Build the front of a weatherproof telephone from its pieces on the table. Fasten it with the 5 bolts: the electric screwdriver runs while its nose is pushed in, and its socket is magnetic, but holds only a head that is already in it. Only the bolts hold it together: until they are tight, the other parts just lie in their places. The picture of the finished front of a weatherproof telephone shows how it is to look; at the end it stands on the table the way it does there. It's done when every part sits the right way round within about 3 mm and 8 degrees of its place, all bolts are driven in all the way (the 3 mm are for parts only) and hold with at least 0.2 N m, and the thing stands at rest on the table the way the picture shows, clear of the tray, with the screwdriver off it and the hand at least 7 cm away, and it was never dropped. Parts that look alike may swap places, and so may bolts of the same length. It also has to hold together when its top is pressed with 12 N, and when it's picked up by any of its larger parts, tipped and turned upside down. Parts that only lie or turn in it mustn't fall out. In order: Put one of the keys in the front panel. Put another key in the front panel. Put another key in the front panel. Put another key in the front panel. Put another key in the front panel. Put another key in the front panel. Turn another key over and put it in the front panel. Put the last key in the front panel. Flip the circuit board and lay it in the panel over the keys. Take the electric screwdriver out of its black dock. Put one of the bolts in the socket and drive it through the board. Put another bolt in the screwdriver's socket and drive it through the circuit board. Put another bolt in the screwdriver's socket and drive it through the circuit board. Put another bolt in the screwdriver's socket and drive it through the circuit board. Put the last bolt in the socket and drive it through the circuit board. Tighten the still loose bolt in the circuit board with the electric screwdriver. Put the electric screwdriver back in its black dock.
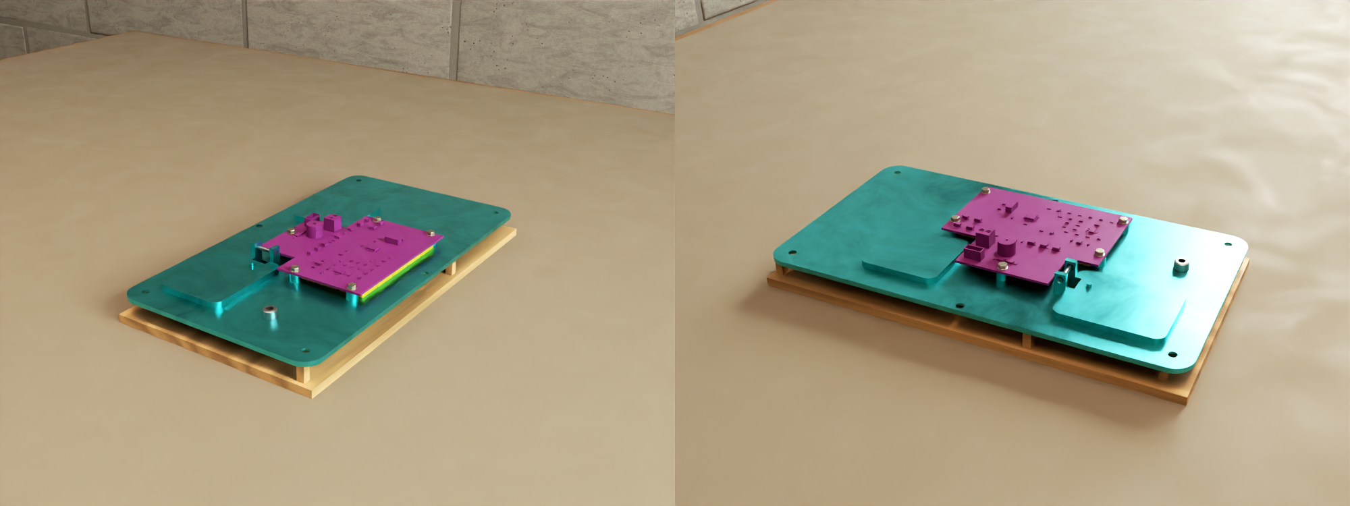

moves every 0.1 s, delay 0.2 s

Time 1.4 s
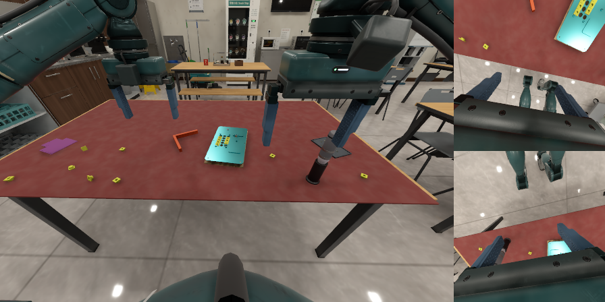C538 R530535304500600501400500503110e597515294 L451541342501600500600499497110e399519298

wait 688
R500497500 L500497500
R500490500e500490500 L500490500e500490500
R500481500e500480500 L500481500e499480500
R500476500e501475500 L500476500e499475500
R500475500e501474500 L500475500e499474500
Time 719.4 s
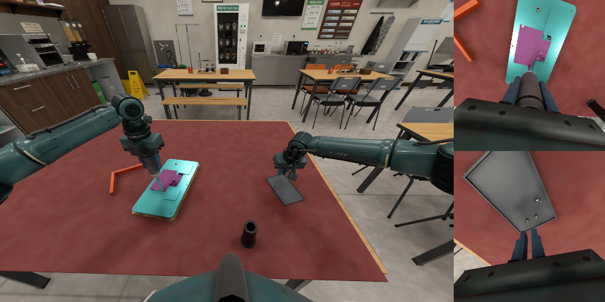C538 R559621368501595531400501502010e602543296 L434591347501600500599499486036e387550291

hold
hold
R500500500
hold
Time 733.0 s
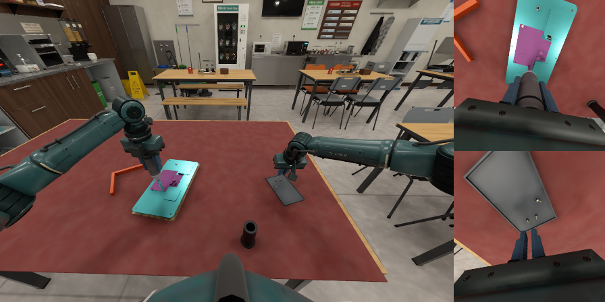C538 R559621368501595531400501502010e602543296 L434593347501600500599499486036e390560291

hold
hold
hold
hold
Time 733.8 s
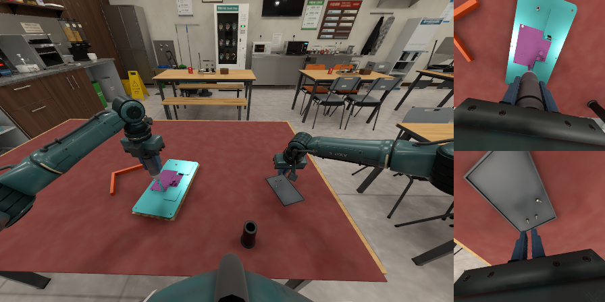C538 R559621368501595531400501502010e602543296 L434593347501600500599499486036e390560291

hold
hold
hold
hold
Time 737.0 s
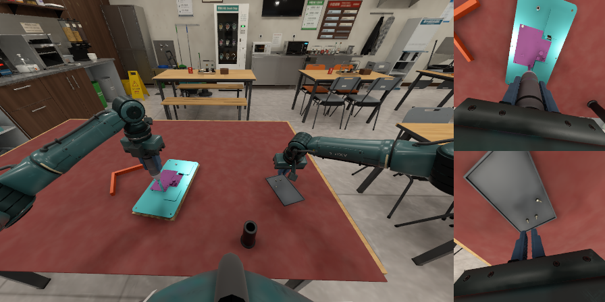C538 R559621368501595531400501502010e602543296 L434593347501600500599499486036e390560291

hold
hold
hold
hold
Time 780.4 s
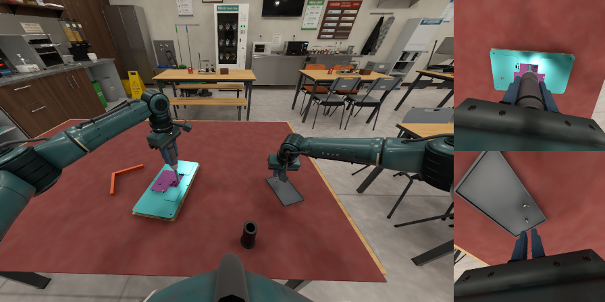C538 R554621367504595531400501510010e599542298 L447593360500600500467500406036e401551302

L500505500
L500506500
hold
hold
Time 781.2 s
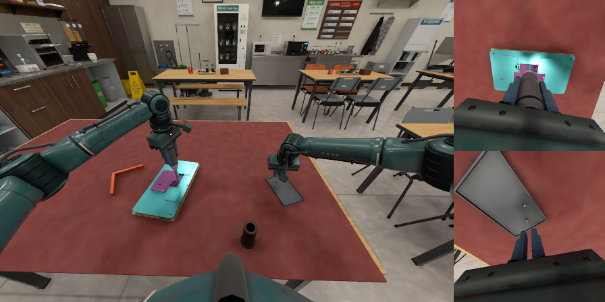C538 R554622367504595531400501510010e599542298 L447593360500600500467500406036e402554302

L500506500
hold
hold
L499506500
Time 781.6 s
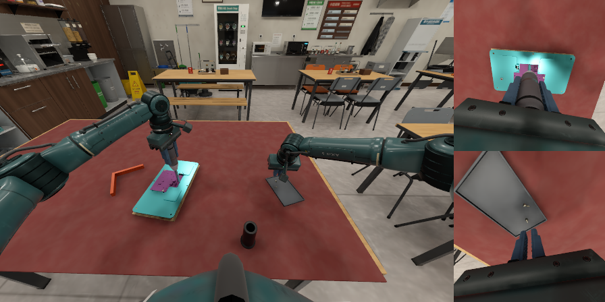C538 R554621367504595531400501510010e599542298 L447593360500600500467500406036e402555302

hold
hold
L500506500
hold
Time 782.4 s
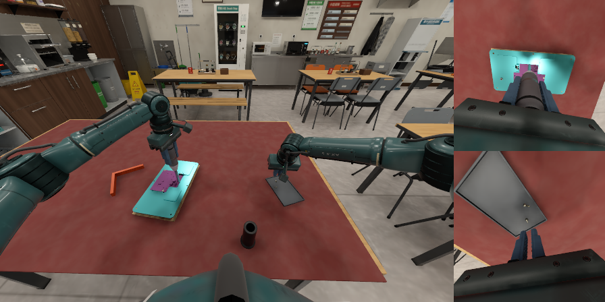C538 R554621367504595531400501510010e599542298 L447594360500600500467500406036e402555302

hold
hold
hold
hold
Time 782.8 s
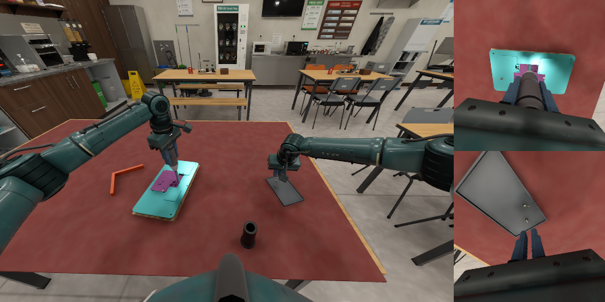C538 R554621367504595531400501510010e599542298 L447594360500600500467500406036e402555302

Le506520498
hold
hold
hold
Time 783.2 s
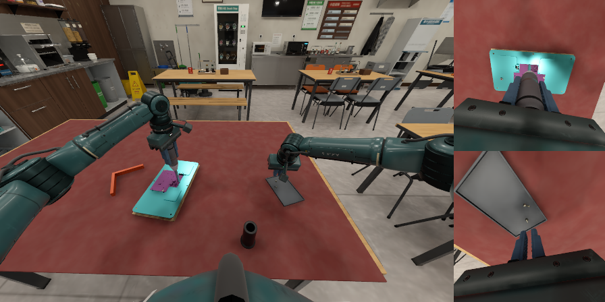C538 R554621367504595531400501510010e599542298 L447593360500600500467500406036e404559302

hold
hold
hold
hold
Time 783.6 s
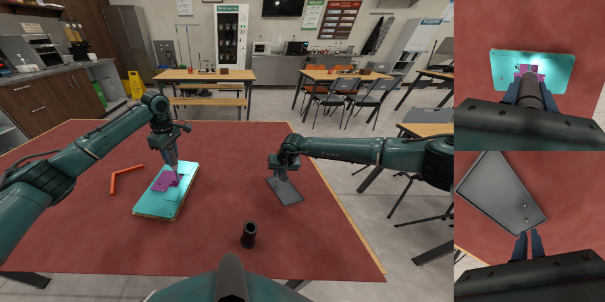C538 R554621367504595531400501510010e599542298 L447594360500600500467500406036e404559302

hold
hold
hold
hold
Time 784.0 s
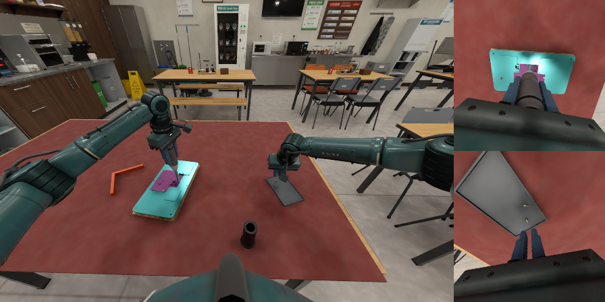C538 R554621367504595531400501510010e599542298 L447594360500600500467500406036e404559302

hold
hold
hold
hold
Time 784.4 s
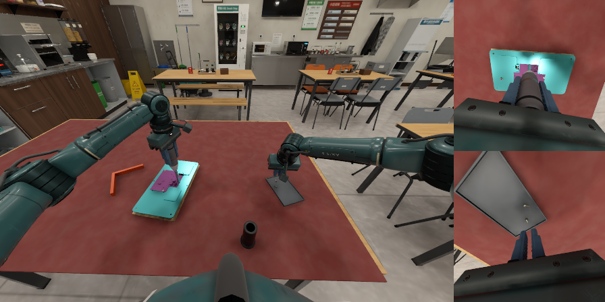C538 R554621367504595531400501510010e599542298 L447594360500600500467500406036e404559302

hold
hold
hold
hold
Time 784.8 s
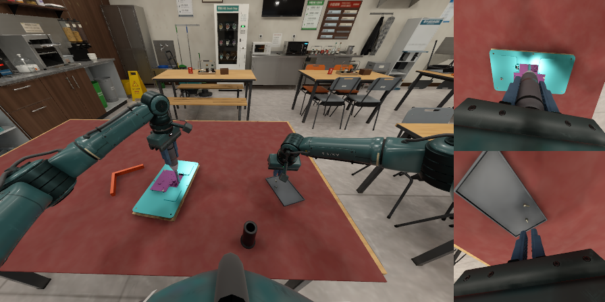C538 R554621367504595531400501510010e599542298 L447594360500600500467500406036e404559302

hold
hold
hold
hold
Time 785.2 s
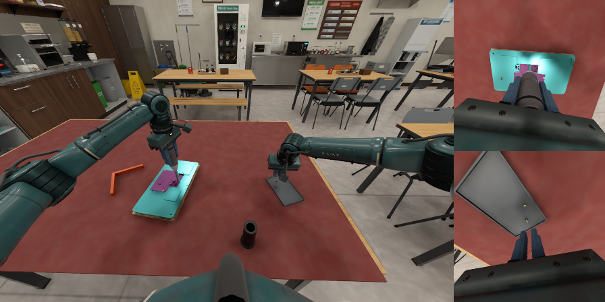C538 R554621367504595531400501510010e599542298 L447594360500600500467500406036e404559302

hold
hold
hold
hold
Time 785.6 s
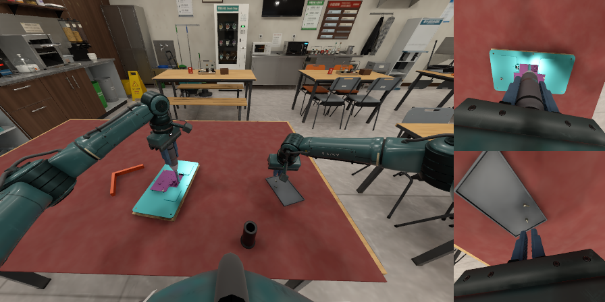C538 R554621367504595531400501510010e599542298 L447594360500600500467500406036e404559302

hold
hold
hold
hold
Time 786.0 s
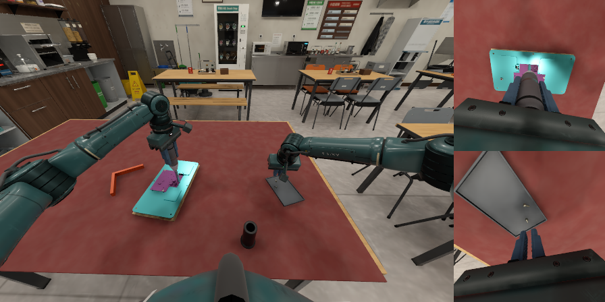C538 R554621367504595531400501510010e599542298 L447594360500600500467500406036e404559302

hold
hold
hold
hold
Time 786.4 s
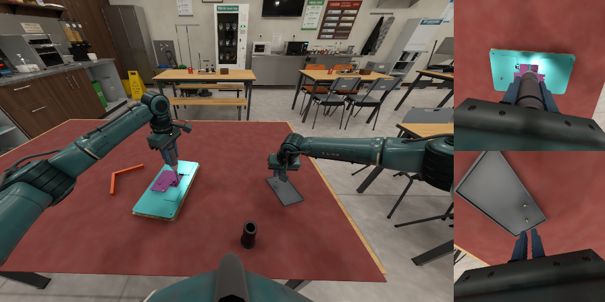C538 R554621367504595531400501510010e599542298 L447594360500600500467500406036e404559302

hold
hold
hold
hold
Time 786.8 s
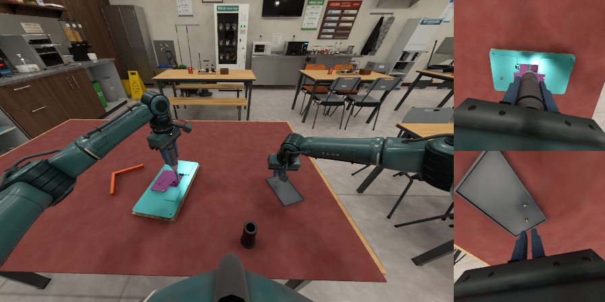C538 R554621367504595531400501510010e599542298 L447594360500600500467500406036e404559302

hold
hold
hold
hold
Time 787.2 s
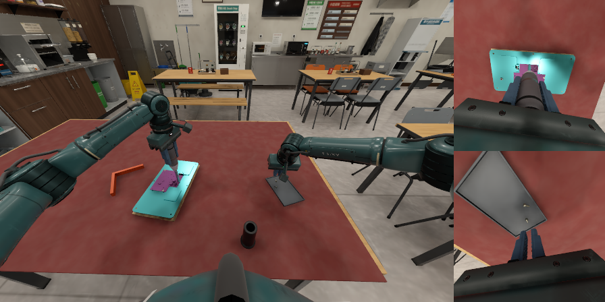C538 R554621367504595531400501510010e599542298 L447594360500600500467500406036e404559302

hold
hold
hold
hold
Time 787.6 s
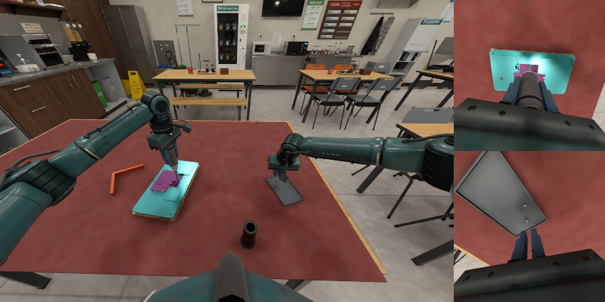C538 R554621367504595531400501510010e599542298 L447594360500600500467500406036e404559302

hold
hold
hold
hold
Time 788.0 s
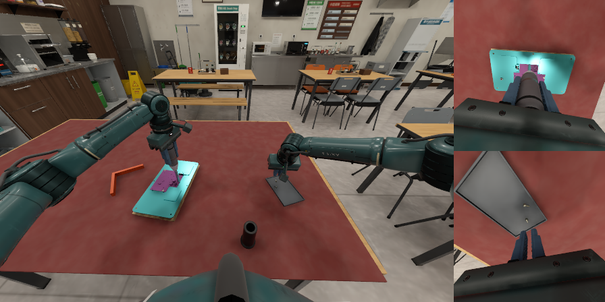C538 R554621367504595531400501510010e599542298 L447594360500600500467500406036e404559302

hold
hold
hold
hold
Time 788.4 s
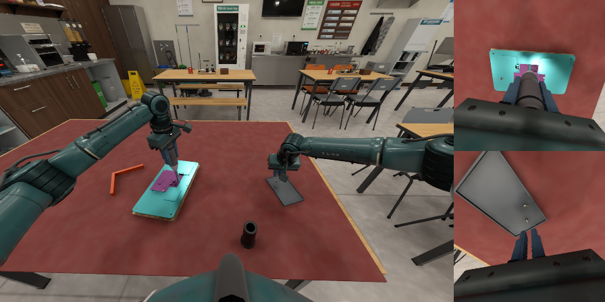C538 R554621367504595531400501510010e599542298 L447594360500600500467500406036e404559302

hold
hold
hold
hold
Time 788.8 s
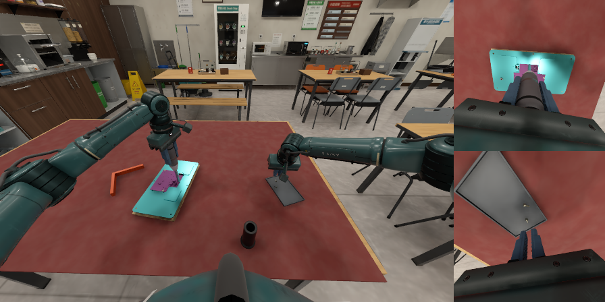C538 R554621367504595531400501510010e599542298 L447594360500600500467500406036e404559302

hold
hold
hold
hold
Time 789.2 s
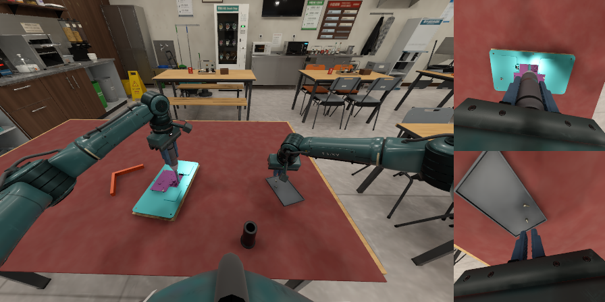C538 R554621367504595531400501510010e599542298 L447594360500600500467500406036e404559302

hold
hold
hold
hold
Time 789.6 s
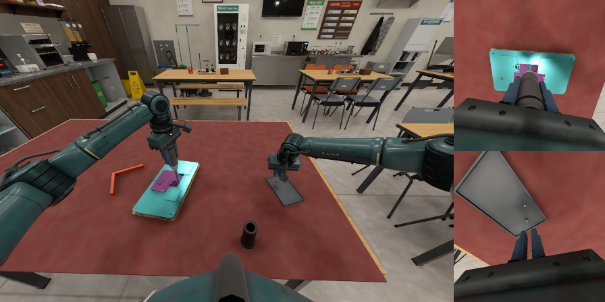C538 R554621367504595531400501510010e599542298 L447594360500600500467500406036e404559302

hold
hold
hold
hold
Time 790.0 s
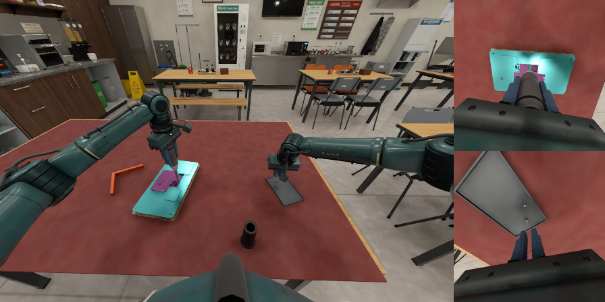C538 R554621367504595531400501510010e599542298 L447594360500600500467500406036e404559302

hold
hold
hold
hold
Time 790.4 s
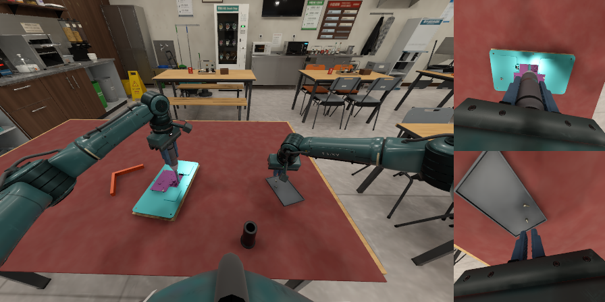C538 R554621367504595531400501510010e599542298 L447594360500600500467500406036e404559302

hold
hold
hold
hold
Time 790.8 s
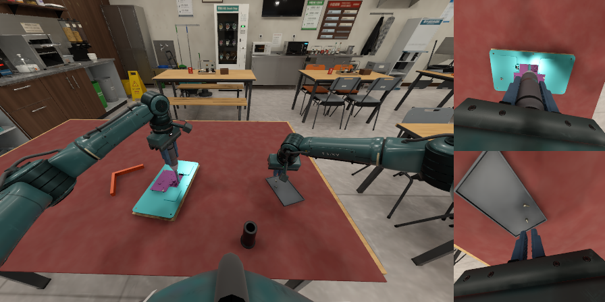C538 R554621367504595531400501510010e599542298 L447594360500600500467500406036e404559302

hold
hold
hold
hold
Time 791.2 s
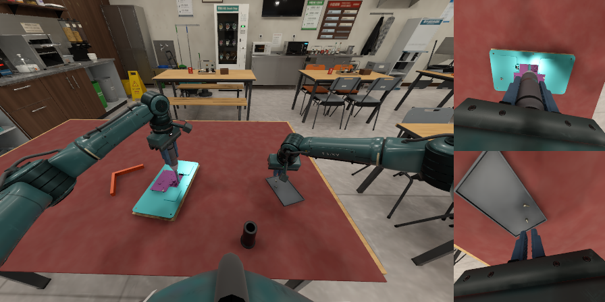C538 R554621367504595531400501510010e599542298 L447594360500600500467500406036e404559302

hold
hold
hold
hold
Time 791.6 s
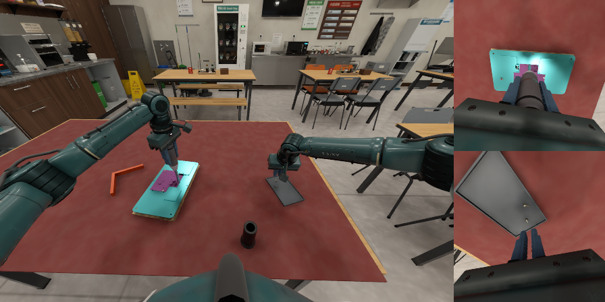C538 R554621367504595531400501510010e599542298 L447594360500600500467500406036e404559302

hold
hold
hold
hold
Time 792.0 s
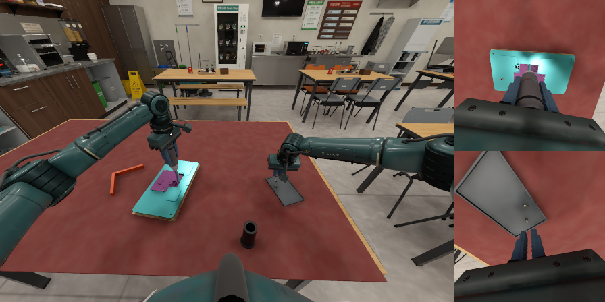C538 R554621367504595531400501510010e599542298 L447594360500600500467500406036e404559302

hold
hold
hold
hold
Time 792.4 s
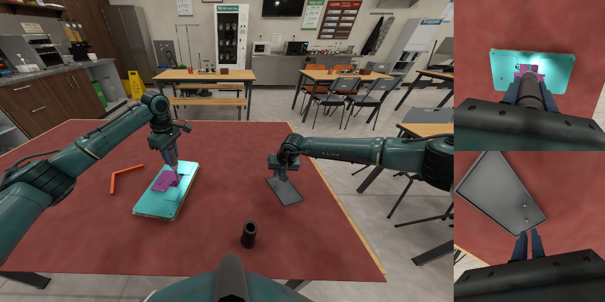C538 R554621367504595531400501510010e599542298 L447594360500600500467500406036e404559302

hold
hold
hold
hold
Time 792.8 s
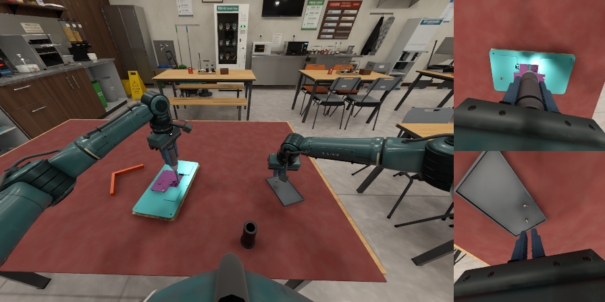C538 R554621367504595531400501510010e599542298 L447594360500600500467500406036e404559302

hold
hold
hold
hold
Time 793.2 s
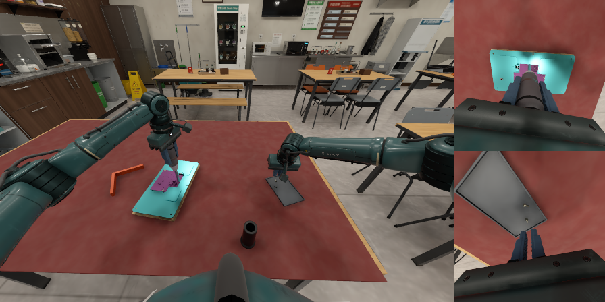C538 R554621367504595531400501510010e599542298 L447594360500600500467500406036e404559302

hold
hold
hold
hold
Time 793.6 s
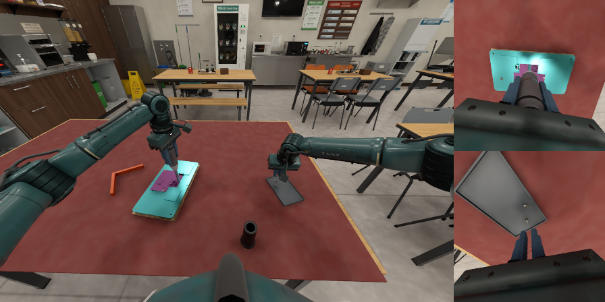C538 R554621367504595531400501510010e599542298 L447594360500600500467500406036e404559302

hold
hold
hold
hold
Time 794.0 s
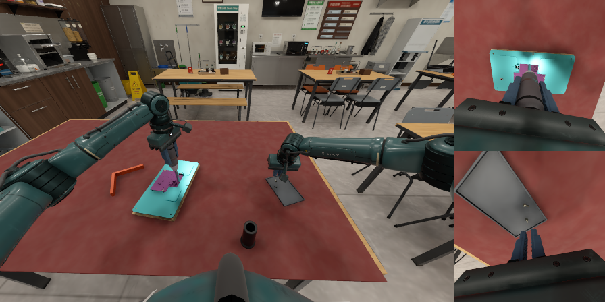C538 R554621367504595531400501510010e599542298 L447594360500600500467500406036e404559302

hold
hold
hold
hold
